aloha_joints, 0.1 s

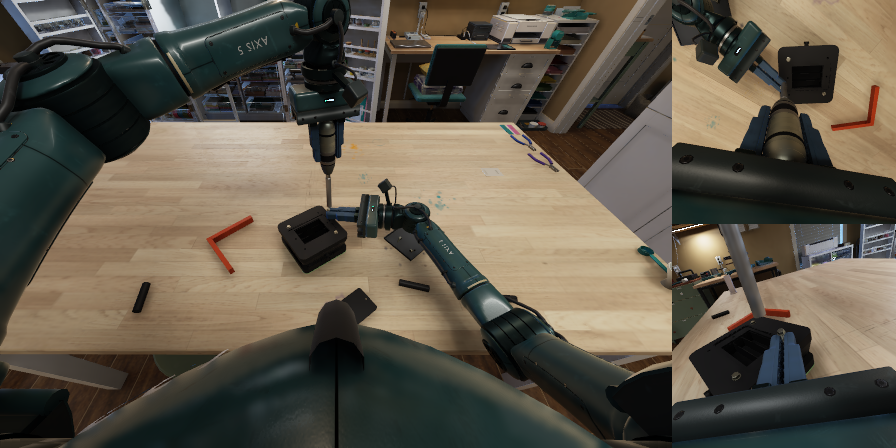R joints 30 13 -29 68 -73 60 -86, 540 12 840, 18 98 -10, 98 -18 0, 3. L joints 98 9 -83 66 -85 100 -102, 528 19 1024, -1 -1 -100, -34 94 0, 33. Torso joints 353. Base. Head 0 48. Camera 107 0 1280, 67 0 -74, 0 -100 0
[1.716, 0.159, -1.457, 1.149, -1.485, 1.753, -1.786, 0.30, 0.532, 0.226, -0.501, 1.190, -1.273, 1.041, -1.495, 0.03, 0.353, 0.000, 0.000, 0.000, 0.002, 0.839]

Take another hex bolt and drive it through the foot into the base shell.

[1.710, 0.144, -1.465, 1.093, -1.499, 1.744, -1.832, 0.00, 0.532, 0.228, -0.508, 1.183, -1.284, 1.039, -1.491, 0.05, 0.353, 0.000, 0.000, 0.000, 0.003, 0.839]
